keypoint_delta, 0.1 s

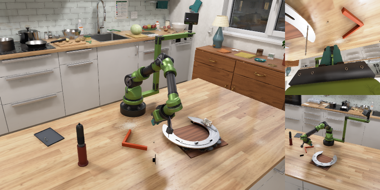R 83 609 1000, -29 75 59, -90 0 -45, 12. Camera 747, 1 42 91, 100 -3 0

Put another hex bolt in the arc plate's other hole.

R484521487532489517527489530
